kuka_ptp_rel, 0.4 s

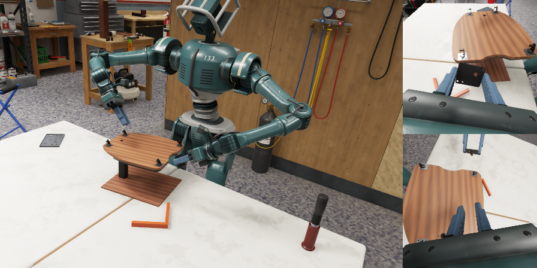R joints 77 50 -80 102 -70 58 -74, 471 -92 303, 4 68 -74, 88 33 35, 22. L joints 58 64 -78 100 -50 45 -91, 452 171 220, 12 -82 -56, -97 1 -22, 49. Torso joints 479. Base. Camera 1336 731 808, -80 -44 -41, -52 85 10

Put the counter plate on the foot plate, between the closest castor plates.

R: PTP_REL {A1 -9.68, A2 1.49, A3 7.09, A4 -0.48, A5 14.49, A6 -7.72, A7 -19.15}
L: PTP_REL {A1 -5.75, A2 -6.58, A3 6.94, A4 2.78, A5 12.09, A6 -7.19, A7 -17.86}
L: GRIP(37.9)
SET_torso({t1 -2.3})
